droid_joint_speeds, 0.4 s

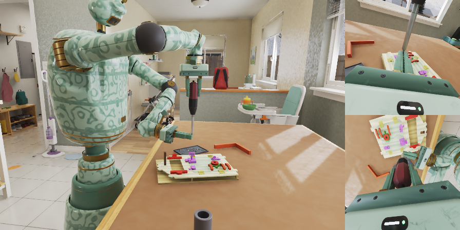R joints 104 19 -89 91 135 -114 4, 481 -49 307, 0 0 -100, -96 -27 0, 34. L joints 71 0 -128 94 19 -122 -15, 469 -45 118, 98 -17 -8, -18 -98 0, 2. Torso joints 337. Base. Camera 536 -992 410, -15 97 -20, 99 15 0

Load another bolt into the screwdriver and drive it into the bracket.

[0.00, 0.00, 0.00, 0.00, 0.00, 0.00, 0.00, 0.78, 0.00, 0.00, 0.01, 0.01, 0.00, -0.01, 0.00, 1.00, 0.000, 0.000, 0.000, 0.000]
